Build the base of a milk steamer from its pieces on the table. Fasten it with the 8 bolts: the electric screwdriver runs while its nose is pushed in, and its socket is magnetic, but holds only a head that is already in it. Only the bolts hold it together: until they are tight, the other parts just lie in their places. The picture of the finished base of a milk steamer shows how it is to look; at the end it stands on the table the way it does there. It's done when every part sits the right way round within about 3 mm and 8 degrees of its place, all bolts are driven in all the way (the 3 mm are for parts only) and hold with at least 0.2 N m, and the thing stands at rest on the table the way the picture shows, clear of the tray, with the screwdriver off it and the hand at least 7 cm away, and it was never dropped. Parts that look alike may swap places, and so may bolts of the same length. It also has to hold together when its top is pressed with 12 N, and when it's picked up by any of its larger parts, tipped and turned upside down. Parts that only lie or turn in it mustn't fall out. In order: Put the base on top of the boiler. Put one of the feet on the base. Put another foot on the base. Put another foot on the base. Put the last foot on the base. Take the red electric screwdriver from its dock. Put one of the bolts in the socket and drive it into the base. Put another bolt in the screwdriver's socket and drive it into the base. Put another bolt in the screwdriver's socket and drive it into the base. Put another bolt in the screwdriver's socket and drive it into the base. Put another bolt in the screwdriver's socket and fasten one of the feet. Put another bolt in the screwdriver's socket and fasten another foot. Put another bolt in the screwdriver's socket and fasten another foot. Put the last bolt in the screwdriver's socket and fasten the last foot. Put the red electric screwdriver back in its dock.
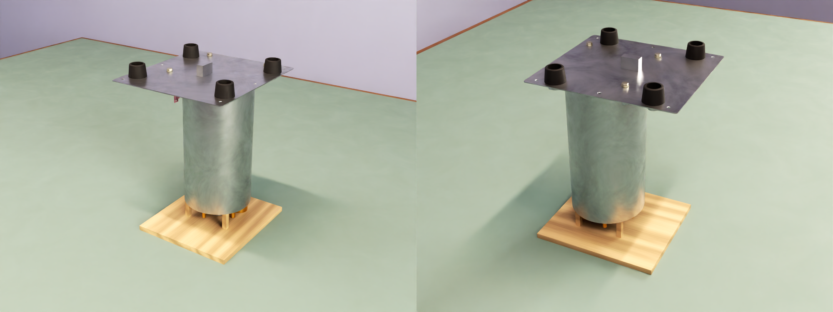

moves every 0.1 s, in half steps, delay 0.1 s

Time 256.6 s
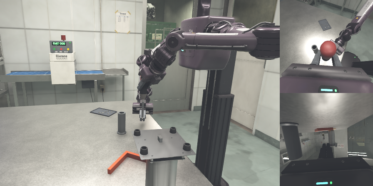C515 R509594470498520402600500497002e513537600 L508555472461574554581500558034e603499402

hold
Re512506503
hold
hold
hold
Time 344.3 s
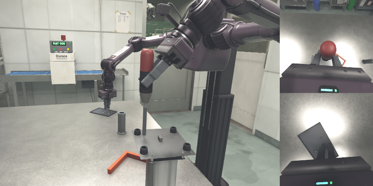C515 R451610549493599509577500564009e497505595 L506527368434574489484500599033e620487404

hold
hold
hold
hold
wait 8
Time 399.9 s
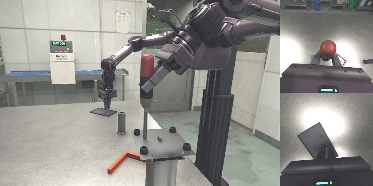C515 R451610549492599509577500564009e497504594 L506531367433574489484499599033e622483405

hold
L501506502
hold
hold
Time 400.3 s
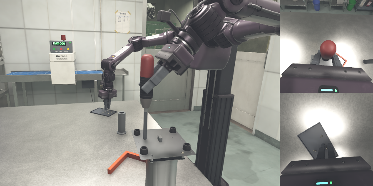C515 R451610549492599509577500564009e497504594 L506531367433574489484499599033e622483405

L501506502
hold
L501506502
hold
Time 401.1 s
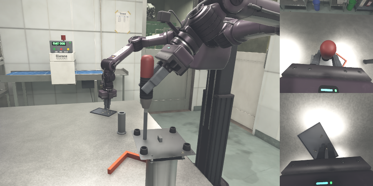C515 R451610549492599509577500564009e497504594 L506531367433574489484499599033e622483405

hold
hold
hold
hold
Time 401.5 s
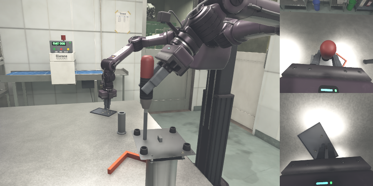C515 R451610549493599509577500564009e497504594 L506531367433574489484499599033e622483405

hold
hold
hold
hold
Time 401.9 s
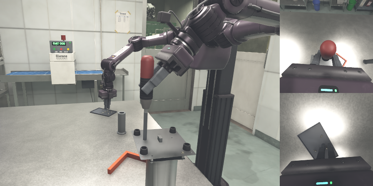C515 R451610549492599509577500564009e497504594 L506531367433574489484499599033e622483405

hold
hold
hold
Le494498499
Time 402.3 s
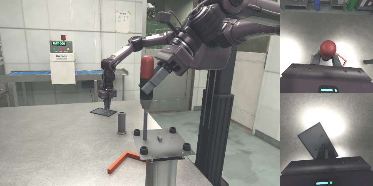C515 R451610549492599509577500564009e497504594 L506531367433574489483499599033e622483405

hold
hold
hold
hold
hold
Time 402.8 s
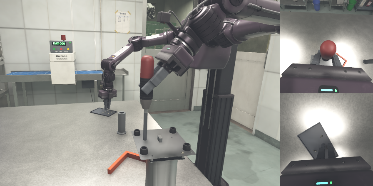C515 R451610549493599509577500564009e497504593 L506531367433574489483499599033e622482405

hold
hold
hold
hold
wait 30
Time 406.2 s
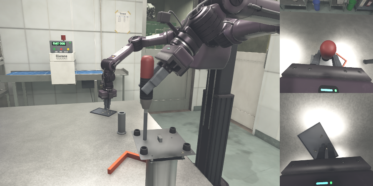C515 R451610549492599509577500564009e497504593 L506531367433574489484499599033e622482405

hold
hold
hold
hold
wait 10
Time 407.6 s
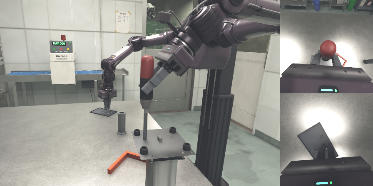C515 R451610549492599509577500564009e497504593 L506531367433574489484499599033e622482405

hold
hold
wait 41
R501504502 L501502502
R501508502 L501500502
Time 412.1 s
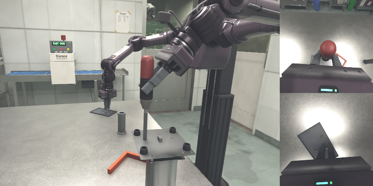C515 R451610549492599509577500564009e497504593 L506531367433574489484499599033e622482405

R501510502500498500500 L501498504
R501510502 L501496504
R501510502 L501494502
R501508502 L501490502
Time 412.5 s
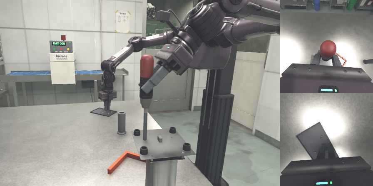C515 R451612550492599509576500565009e497505593 L506531367433574489483499599033e622482405

R501506502 L503486503
L503480505
R503504503 L503476505
L505482505
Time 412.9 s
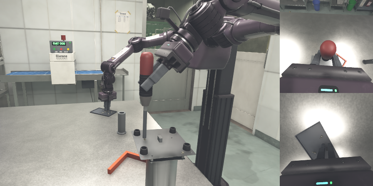C515 R451613549492599509576500565009e497506592 L506529367433574489484499599033e622482405

L503486505
L501486502
L503486503
L503486503
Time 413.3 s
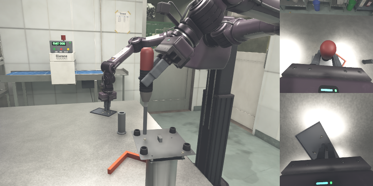C515 R451613549492599509576500565009e497506593 L506526367433574489484499599033e621483405

R503502503500500500491 L503486505
L503488505
hold
hold
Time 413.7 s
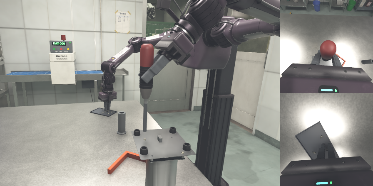C515 R451613549492599509576500565009e497506593 L506524367433574489484500599033e621483405

hold
hold
hold
hold
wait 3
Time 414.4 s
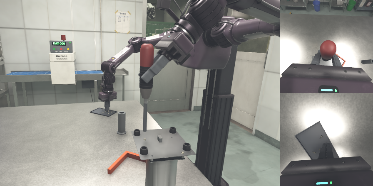C515 R451613549492599509576500565002e497506592 L506524367433574489484499599033e621483405

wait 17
R501500504 L504496507
R501494502 L505494522500504502500
R504486501 L504490540500510502500
R508474494496500499500 L505484565500518500500
R516470483491502494500 L503480587500524500500
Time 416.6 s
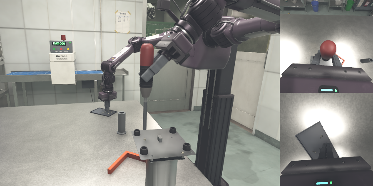C515 R451612549492599509576500565002e497505593 L506524371432573492487499599033e623481405

R531476464484504488500 L504480600500528500500
R546486447478506482500 L503484604500530502500
R553494437474506479500 L503494604500530502500
R556496431472506479500 L504506602500530500500
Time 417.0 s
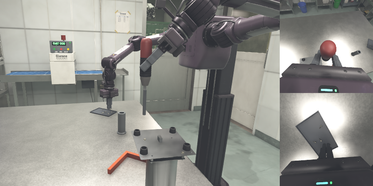C515 R458608541501600498578500563002e497504596 L506521391432573505507500600033e626477407

R556496431470508478500 L506522600500530500500
R556496433470508478500 L507536598500530500500
R555496435470508478500 L506542594500528500500
R553496435470508478500 L506544594500530500500
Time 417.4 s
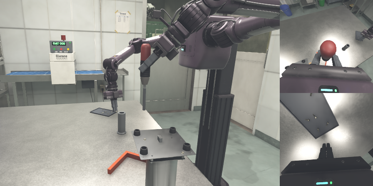C515 R470607526516596477581500558002e498508597 L506526413435573520529500596033e627476408

R551496434468508480500 L506542594502530500500
R554494431467508482500 L508542595502530500500
R554492433469508482500 L508542593500530502500
R552490432469506482500 L506544592500528502500
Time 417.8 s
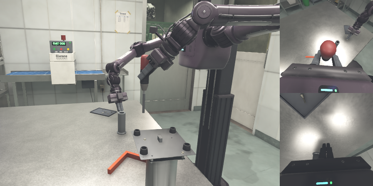C515 R481606511528584454585500553002e501515599 L507536433441573535550499587033e624480406

R554490431467506482500 L505542596500528500500
R554490433467508482500 L507542597500530500500
R554490433467508482500 L506540594500530500500
R552490432467508484500 L506540592500528500500
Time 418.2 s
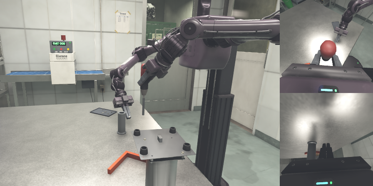C515 R492604495536567435587500549002e505524599 L508546453450573547568500573033e616491403

R550490432467508484500 L507534580500524502500
R549488436469508484500 L507526564500518500500
R545486443472508487500 L504512540500512500500
R537484451478506490500 L502504519
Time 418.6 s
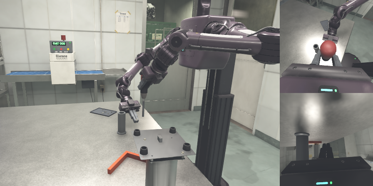C515 R503602480539544419590500544002e511534595 L508554471459573555580500560033e606504403

R526482463485504494500 L502500509
R514482477
R509486490498500500500
R502490499
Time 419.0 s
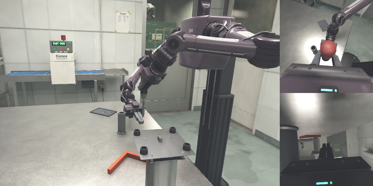C515 R509599471538533414591500541002e514539593 L508555473460573556582500558033e604506404

R500494502
hold
hold
hold
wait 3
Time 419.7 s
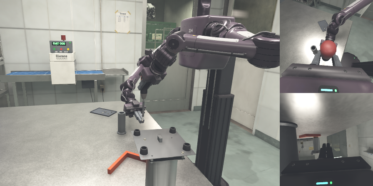C515 R509598471539532414591500541002e514539593 L508555473460573556582500558033e604506404

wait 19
R503496503
R503494503
R503490503
R503490503
R503490503
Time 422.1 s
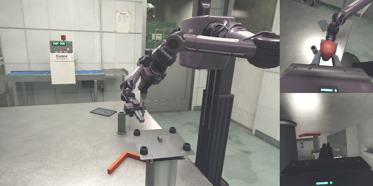C515 R509597471539532414591500541002e514539593 L508555473460573556582500558033e604506403

R503490505
R503492505
hold
R501496502
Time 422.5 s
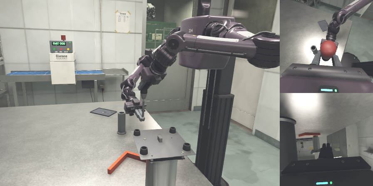C515 R510595471539532414591500541002e514538594 L508555473460573556582500558033e604506403

R501496502
R501494502
hold
hold
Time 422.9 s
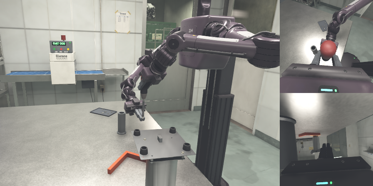C515 R510595471539533414591500541002e513538595 L508555473460573556582500558033e604506403

hold
hold
hold
Re484486498
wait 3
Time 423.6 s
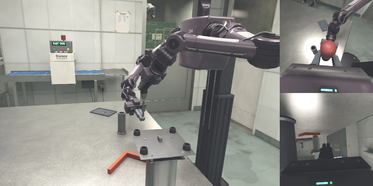C515 R510595471539533414591500541002e512536595 L508555473460573556582500558033e604507403

hold
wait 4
R502496500498504500500
R502496500500508500500
R501496502500512500500
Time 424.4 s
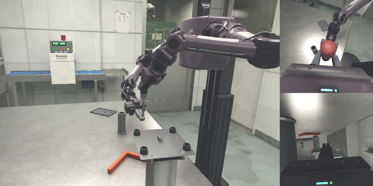C515 R510595471538533413592500540002e512537595 L508555473460573556582500558033e604506403

R503496503498516500500
R503498505498520500500
R503496505498524500500
R499496504498526500500 L501498502
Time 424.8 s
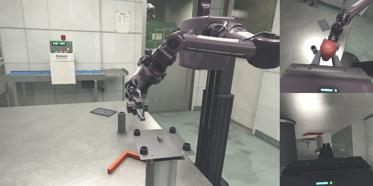C515 R510595471527533410596500529002e515540600 L508555473461573556582499558033e604507403

R500498502498526500500
R500498502500526502500
R501498502500528502500
R503498503498528500500
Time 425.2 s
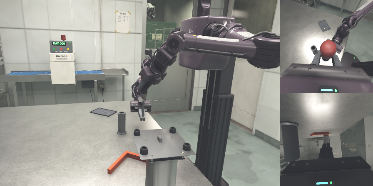C515 R510595471509533406600500509002e521544606 L508555473460573556582500558033e604506403

R503498503498526500500
hold
R501496502500498500500
hold
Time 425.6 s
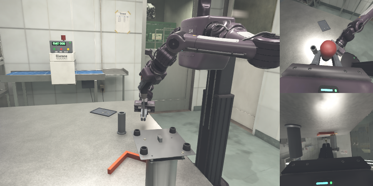C515 R510595471492532406600500492002e527548608 L509555473461573556582500558033e604507403

R502498500498496500500
hold
R503496503
Re486490497
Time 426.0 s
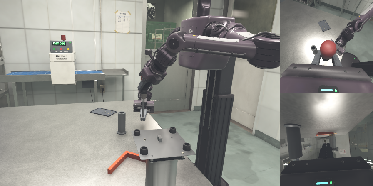C515 R510595471495532405600500495002e526547608 L508555473460573556581500558033e604506403

hold
hold
hold
hold
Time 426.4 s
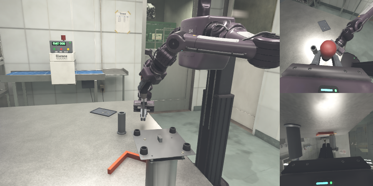C515 R510595471495532406600500495002e524546607 L508555473461573556582500558033e604506403

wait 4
R501498502500502500500
R501496502500506500500
R501496502500510500500
R501496502500516502500
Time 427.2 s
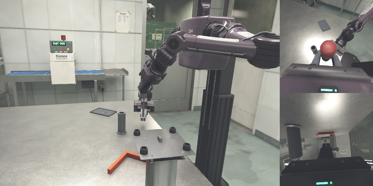C515 R510595471493533406600500493002e525546608 L508555473461573556582500558033e604506403

R501498502498520501500
R501498502498522500500
R501498502498524500500
R501500504500526502500
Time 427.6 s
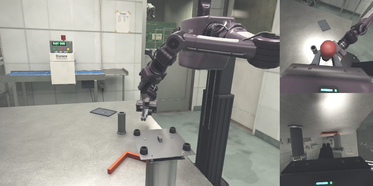C515 R510595471480532408598500479002e530549608 L508555473461573556582500558033e604507403

R501500502500528500500
R501498502500530500500
R501498502500528500500
R501500502500526500500
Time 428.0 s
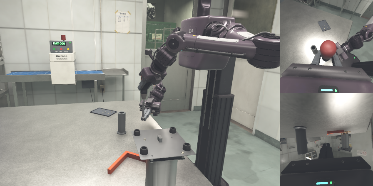C515 R510595471464532413592500462001e537555605 L508555473461573556582500558033e604507403

R501500504500518502500
R501500504500502502500
R501498502500494500500
hold
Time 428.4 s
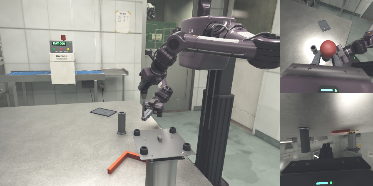C515 R510595471451532419586501448001e541558602 L509555473460573556582500558033e604507404

hold
hold
hold
hold
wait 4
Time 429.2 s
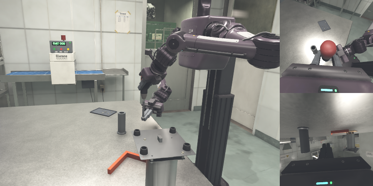C515 R510595471452532418586500450002e541557603 L508555473461573556582500558033e604507403

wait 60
R501500502500500500514
R501500502500500500508
hold
hold
R503500505
